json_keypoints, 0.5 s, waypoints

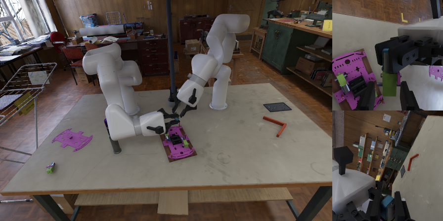R 537 -3 255, -25 97 1, 30 9 -95, 19. L 478 26 261, 31 -57 -76, -10 -82 57, 36. Camera 1165 10 724, -83 -6 -55, -2 100 -8
{"right": {"points": [567.9, -118.7, 254.1, 531.4, -4.4, 273.3, 543.2, -1.0, 236.7]}, "left": {"points": [440.3, 94.1, 352.3, 475.0, 3.0, 276.9, 480.7, 48.8, 245.0]}}

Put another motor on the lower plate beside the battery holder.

{"right": {"points": [567.9, -118.8, 254.3, 534.3, -3.7, 264.9, 540.4, -1.9, 245.7]}, "left": {"points": [439.6, 92.9, 351.0, 477.1, 16.7, 265.7, 479.1, 33.1, 254.3]}}
